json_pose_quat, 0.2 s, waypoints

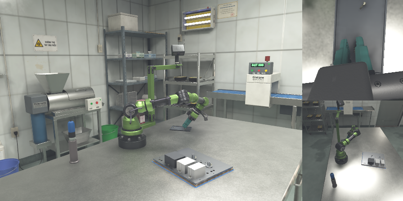R 92 438 790, -48 -34 -81, -57 82 0, 14. Camera 948 -901 1259, -65 74 -18, 75 66 -2
{"arm": {"position": [0.092, 0.438, 0.790], "rotation": [0.297, 0.285, -0.906, 0.095], "gripper": 0.014}}

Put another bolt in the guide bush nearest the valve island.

{"arm": {"position": [0.091, 0.438, 0.783], "rotation": [0.297, 0.285, -0.907, 0.094]}}
